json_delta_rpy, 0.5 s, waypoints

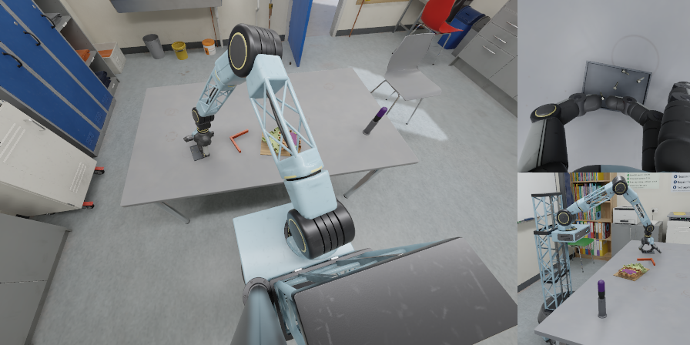R 698 356 10, -5 30 -95, 96 28 3, 5, tips 0 -15 158, 30 119 162, 0 13 160, -30 125 157. Base. Camera 3 186 885, 47 -13 -88, -26 -96 0

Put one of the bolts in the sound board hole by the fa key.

{"arm": {"position": {"x": 0.1, "y": 0.4, "z": -2.8}, "grip": 0.04, "thumb": {"thumb_x": 0.0, "thumb_y": -0.3, "thumb_z": 0.1}, "index": {"index_x": 0.0, "index_y": 5.5, "index_z": -5.6}, "middle": {"middle_x": 0.0, "middle_y": 0.1, "middle_z": -0.1}, "ring": {"ring_x": 0.0, "ring_y": 0.3, "ring_z": -0.3}}}
